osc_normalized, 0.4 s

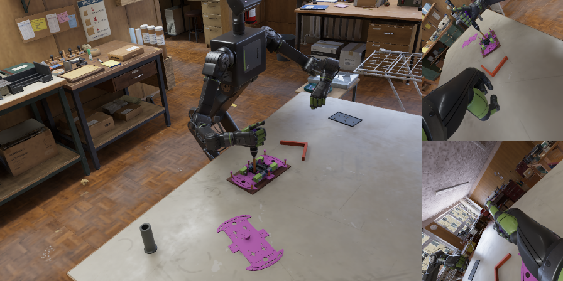R 443 -426 989, 25 97 6, 96 -26 8, 0, tips 67 95 80, 22 47 77, 5 43 76, -11 40 74, -29 45 75. L 472 8 892, 0 0 -100, 0 100 0, 5, tips 18 -33 107, 18 -61 108, 6 -44 74, -10 -40 66, -21 -39 59. Base. Camera 1186 -1561 1759, -58 63 -52, 77 64 -9

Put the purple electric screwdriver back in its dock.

[-0.004, 0.008, 0.040, 0.000, 0.000, 0.000, 1.00, 0.000, 0.000, 0.000, 0.000, 0.000, 0.000, 0.000, 0.000, 0.000, 0.000, 0.000, 0.000, 0.001, -0.009, -0.003, -0.002, 0.003, 0.001, 0.000, 0.000, 0.000, 0.91, 0.000, 0.000, 0.000, 0.000, 0.000, 0.000, 0.000, 0.000, 0.000, 0.000, 0.000, 0.000, 0.000, 0.000, 0.000, 0.000, 0.000, 0.000]
